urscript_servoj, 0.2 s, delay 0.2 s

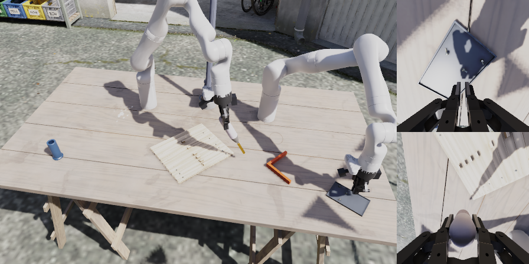R joints 69 32 28 82 -20 59 66, 400 125 225, 10 17 -98, -96 -23 -14, 35. L joints -55 57 -38 79 43 57 92, 517 682 47, 0 7 -100, -100 -8 0, 8. Camera 1323 159 1017, -72 -12 -68, -16 99 0
servoj([1.2039, 0.5664, 0.4815, 1.4268, -0.3440, 1.0303, 1.1494]) # right
rq_move(150) # right
servoj([-0.9643, 0.9894, -0.6657, 1.3714, 0.7443, 0.9960, 1.6126]) # left
rq_move(231) # left

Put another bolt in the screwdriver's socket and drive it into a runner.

servoj([1.2033, 0.5630, 0.4810, 1.4284, -0.3451, 1.0293, 1.1507]) # right
rq_move(179) # right
servoj([-0.8788, 0.9303, -0.4752, 1.3709, 0.5481, 0.9766, 1.2482]) # left
rq_move(228) # left
